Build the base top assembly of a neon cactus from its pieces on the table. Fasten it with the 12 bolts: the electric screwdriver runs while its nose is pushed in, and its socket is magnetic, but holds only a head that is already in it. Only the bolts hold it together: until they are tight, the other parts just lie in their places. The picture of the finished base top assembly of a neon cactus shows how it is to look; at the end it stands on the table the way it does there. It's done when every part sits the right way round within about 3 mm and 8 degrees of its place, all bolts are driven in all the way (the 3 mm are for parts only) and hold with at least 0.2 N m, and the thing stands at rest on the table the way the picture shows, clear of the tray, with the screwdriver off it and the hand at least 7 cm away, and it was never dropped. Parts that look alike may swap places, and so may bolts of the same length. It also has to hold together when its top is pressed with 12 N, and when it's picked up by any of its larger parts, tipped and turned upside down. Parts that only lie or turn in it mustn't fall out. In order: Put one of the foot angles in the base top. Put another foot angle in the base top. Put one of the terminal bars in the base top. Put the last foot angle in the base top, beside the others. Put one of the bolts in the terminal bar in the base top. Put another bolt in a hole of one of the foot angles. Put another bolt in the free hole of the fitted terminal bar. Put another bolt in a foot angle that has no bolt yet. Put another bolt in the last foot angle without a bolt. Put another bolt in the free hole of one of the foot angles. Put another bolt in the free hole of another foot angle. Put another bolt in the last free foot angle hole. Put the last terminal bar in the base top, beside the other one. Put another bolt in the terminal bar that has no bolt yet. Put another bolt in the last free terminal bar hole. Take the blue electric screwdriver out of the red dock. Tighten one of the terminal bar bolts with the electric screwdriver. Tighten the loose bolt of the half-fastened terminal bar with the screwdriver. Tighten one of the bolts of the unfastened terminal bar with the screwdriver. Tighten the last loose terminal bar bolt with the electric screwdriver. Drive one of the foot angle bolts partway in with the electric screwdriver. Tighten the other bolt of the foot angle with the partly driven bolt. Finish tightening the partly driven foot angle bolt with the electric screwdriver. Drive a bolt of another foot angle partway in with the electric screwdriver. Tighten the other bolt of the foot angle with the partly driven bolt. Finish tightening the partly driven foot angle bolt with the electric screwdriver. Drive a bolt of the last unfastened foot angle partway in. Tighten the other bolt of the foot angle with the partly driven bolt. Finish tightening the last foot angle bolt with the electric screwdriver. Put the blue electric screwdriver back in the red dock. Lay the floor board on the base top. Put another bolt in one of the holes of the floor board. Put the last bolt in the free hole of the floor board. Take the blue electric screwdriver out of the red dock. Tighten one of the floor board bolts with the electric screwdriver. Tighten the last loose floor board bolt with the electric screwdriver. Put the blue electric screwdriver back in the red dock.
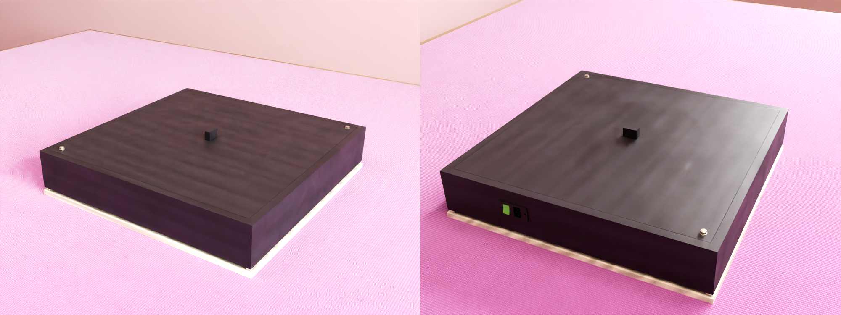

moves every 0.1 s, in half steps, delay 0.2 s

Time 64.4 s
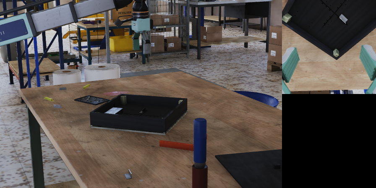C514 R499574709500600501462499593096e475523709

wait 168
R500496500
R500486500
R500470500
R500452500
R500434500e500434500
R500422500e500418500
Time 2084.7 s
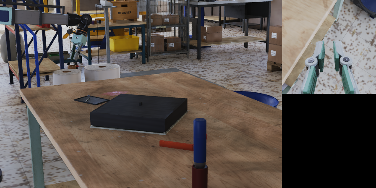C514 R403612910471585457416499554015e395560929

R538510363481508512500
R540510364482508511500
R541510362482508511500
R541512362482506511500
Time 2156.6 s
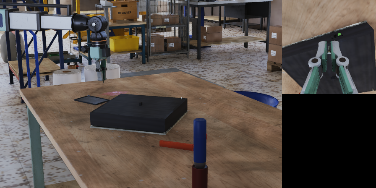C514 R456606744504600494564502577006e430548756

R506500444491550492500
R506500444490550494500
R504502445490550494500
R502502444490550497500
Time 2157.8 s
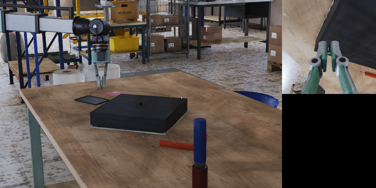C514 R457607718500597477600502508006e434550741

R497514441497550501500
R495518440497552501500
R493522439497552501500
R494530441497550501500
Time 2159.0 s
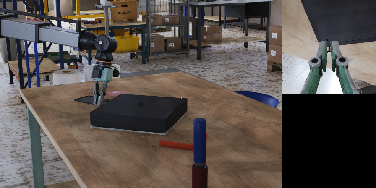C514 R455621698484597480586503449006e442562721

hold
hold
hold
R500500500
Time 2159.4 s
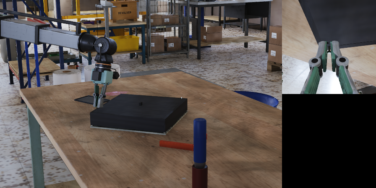C514 R455622698484597479586503449006e442564720

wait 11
R499502502
R498506503
R499508506
hold
hold
R499502502
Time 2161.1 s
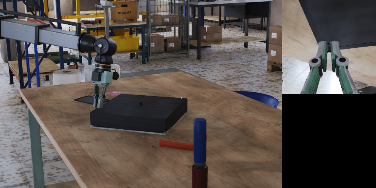C514 R455623698484597480586503449006e442565721

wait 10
R500500500502500501500
R500500500501500503500
hold
R500500500501500503500
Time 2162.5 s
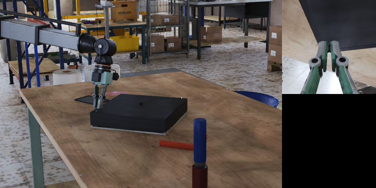C514 R455624699484597479586503449006e442565721

hold
hold
hold
hold
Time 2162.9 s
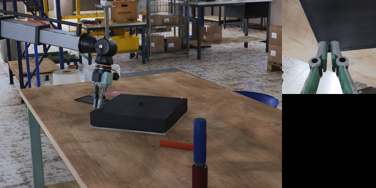C514 R455624699483596480586505449006e442565721

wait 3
R500502500
hold
R500504500
R500504500
R500504500
R500504500
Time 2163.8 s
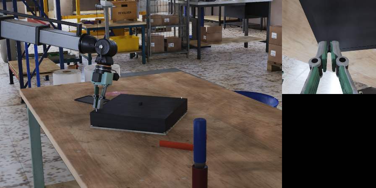C514 R455624699483596480586505449006e442566721

hold
R500506500
R500508500
hold
R500500500
hold
R500500500
hold
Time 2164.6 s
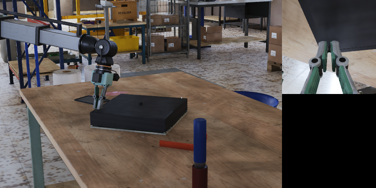C514 R455624699483596480586505449006e442566721

hold
hold
hold
hold
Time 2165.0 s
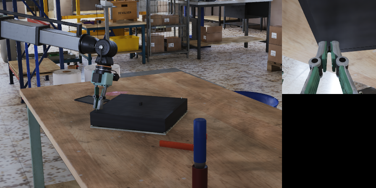C514 R455624699483596480586505449006e442566721

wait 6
R500498500
R498498499499500497500
R497496498497502494500
hold
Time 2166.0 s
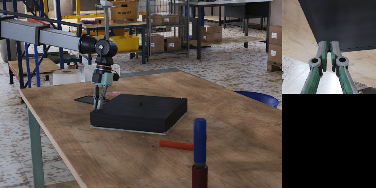C514 R455624699483596480586505449006e442566721

hold
hold
hold
hold
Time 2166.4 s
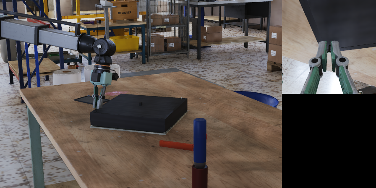C514 R454624699485597479586502449006e441565721

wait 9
R500500500501500498500
R500500500502500497500
hold
hold
hold
hold
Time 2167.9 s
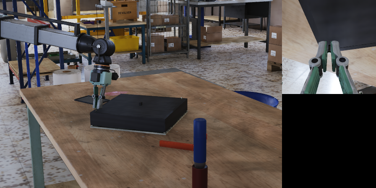C514 R454624699486597480586501448006e440565721

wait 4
R500502500
hold
R500504500
R500504500
R500504500
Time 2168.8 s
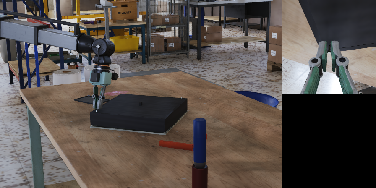C514 R454624699487597480586501448006e440565721

R500506500
hold
R500508500
R500510500
R500500500500500500500
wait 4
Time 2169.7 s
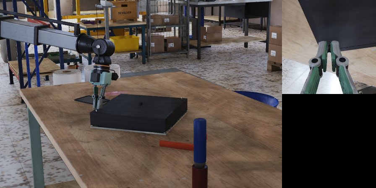C514 R454624699487597479586501448006e440565721

hold
R500502500
hold
R500504500
R500506500
hold
R500504500
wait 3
R502504501
R503504499
R501504498
R499504497
hold
R498504499
R497504501
hold
hold
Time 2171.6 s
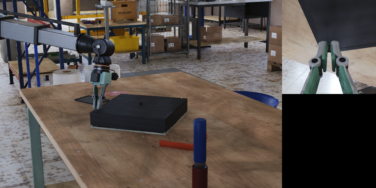C514 R454624699487597479586501449006e440565721

R496506502
R498504503
R501504503
hold
R504504500
hold
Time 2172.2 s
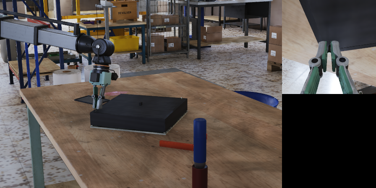C514 R454624699487597479586500449006e439565722

R507504499
R506504497
R502504497
R498502499
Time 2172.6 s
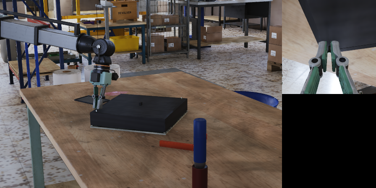C514 R455624699486597479586501448006e440566722

hold
R497504501
hold
R500506500
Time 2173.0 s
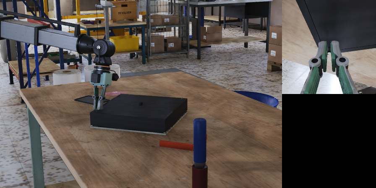C514 R455625699487597479586501448006e440566721

R500506500
R500506500
R500506500
R500506500
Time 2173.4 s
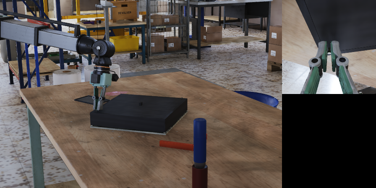C514 R455625699487597479586501449006e440567721

hold
R500508500
hold
R500506500
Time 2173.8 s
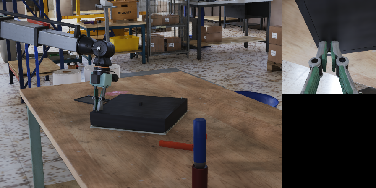C514 R455626699487597479586501448006e440567721

hold
R500504500501500498500
hold
R500500500500500500500
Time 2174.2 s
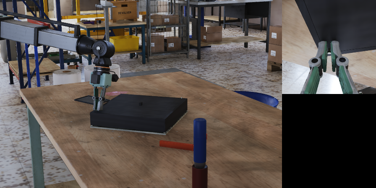C514 R455626699487597479586501448006e440567721

hold
hold
hold
hold
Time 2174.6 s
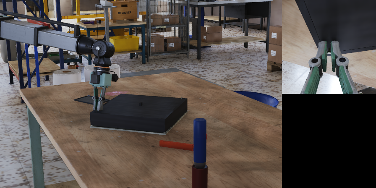C514 R455626699487597479586500448006e440567721

hold
hold
R500500500500500500514
R500500500500500500504
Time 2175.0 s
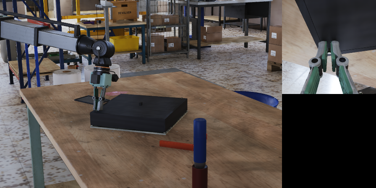C514 R455626699487597479586500448006e440567721

hold
hold
hold
hold
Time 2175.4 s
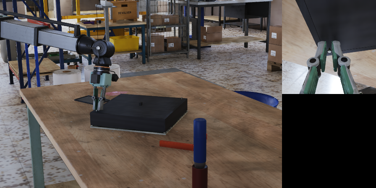C514 R455625699487597479586500449010e440567721

hold
hold
hold
hold
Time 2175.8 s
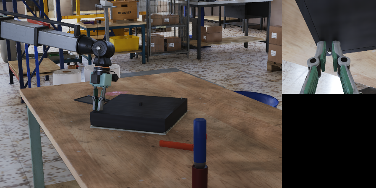C514 R455625699487597479586500448010e440567721

hold
hold
hold
hold
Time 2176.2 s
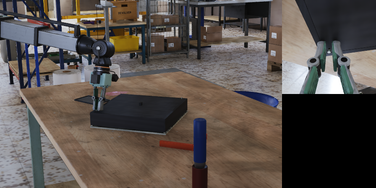C514 R455625699487597479586500448010e440567721

hold
hold
hold
hold
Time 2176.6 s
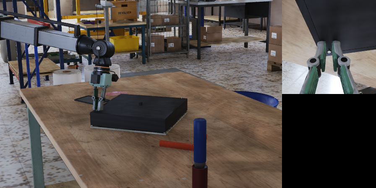C514 R455625699487597479586500448010e440567721

hold
hold
hold
hold
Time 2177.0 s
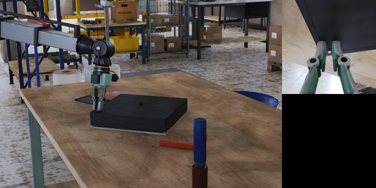C514 R455625699487597479586500448010e440567721

hold
hold
hold
hold
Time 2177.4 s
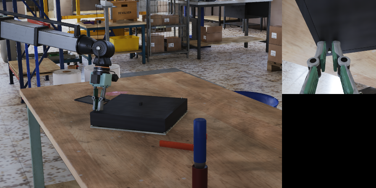C514 R455625699487597479586500448010e440567721

hold
hold
hold
hold
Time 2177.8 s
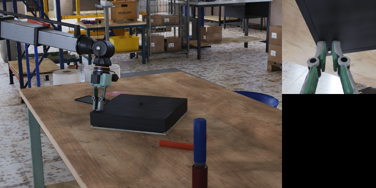C514 R455625699487597479586500448010e440567721

hold
hold
hold
hold
hold
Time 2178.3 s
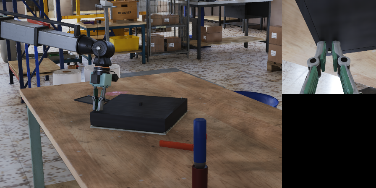C514 R455625699487597479586500448010e440567721

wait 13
R500500500500500500507
hold
hold
hold
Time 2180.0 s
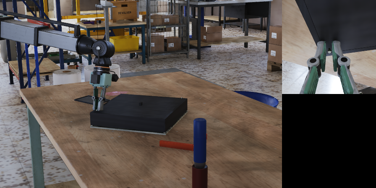C514 R455625699487597479586500449010e440567721

hold
R500498500
R500494500
R500490500
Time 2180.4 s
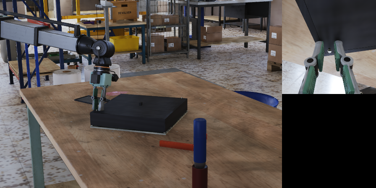C514 R455625699487597479586500449017e440567721

R502484501
R502474501
R500464500
R500456500
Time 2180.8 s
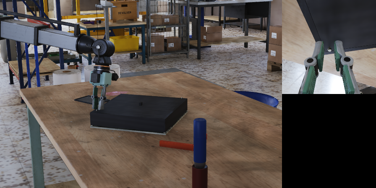C514 R455624699487597479586500449017e440566721

R500454500
R500462500
hold
hold
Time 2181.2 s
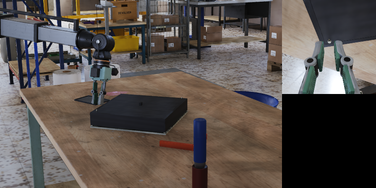C514 R455619699487597479586500449017e440560722

hold
hold
hold
hold
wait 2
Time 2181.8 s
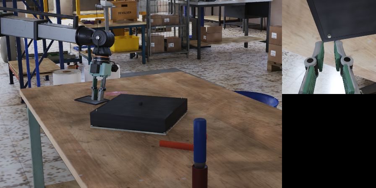C514 R455615699487597479586500449017e440558722

B500496500
B500489500
B500481500
B499473500
B499465500
B499458500
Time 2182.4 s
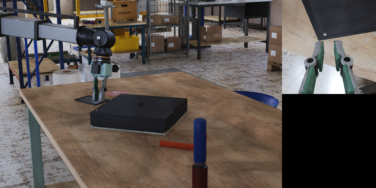C514 R456615695487597479586500449017e441558718

B499451500
B498445500
B498440500
B499436500
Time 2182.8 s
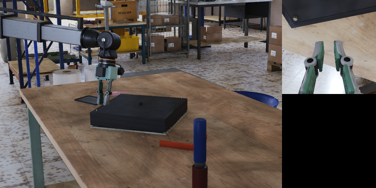C514 R463615680487597479586500449017e447558703

B499432500
B498429501
B498427501
B498426500
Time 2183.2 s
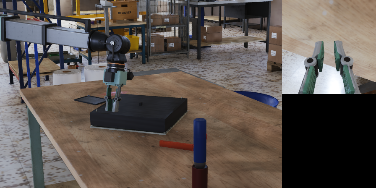C514 R471615659487597479586500449017e457558678

B498425500
B498425500
B498427500
B498430500
